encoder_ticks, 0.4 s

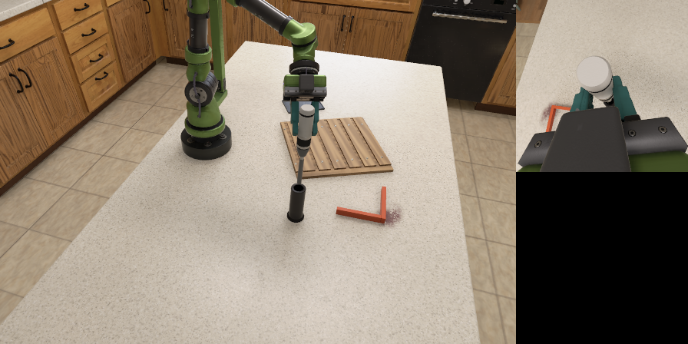R joints -10 -1 -23 113 -69 62 70, 362 -225 287, 22 -70 -68, -95 -30 0, 32. Camera 465 -930 772, -22 72 -66, 95 30 1
1938,2041,1791,3329,1260,2758,2847,32

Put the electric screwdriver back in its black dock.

1940,2061,1791,3368,1245,2712,2917,23
